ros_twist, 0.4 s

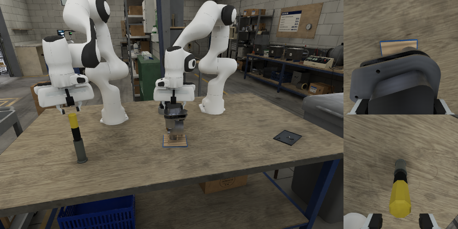R 480 -490 1019, 0 0 -100, 34 -94 0, 46. L 420 -30 968, 0 0 -100, -25 -97 0, 71. Camera 1310 -239 1325, -89 20 -40, 22 98 -1

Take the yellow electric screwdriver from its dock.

right_twist: {linear: {x: 0.001, y: 0.000, z: -0.076}, angular: {x: 0.00, y: 0.00, z: 0.00}}
right_gripper: {position: 0.046}
left_twist: {linear: {x: -0.001, y: 0.002, z: -0.030}, angular: {x: 0.00, y: 0.00, z: 0.00}}
left_gripper: {position: 0.061}
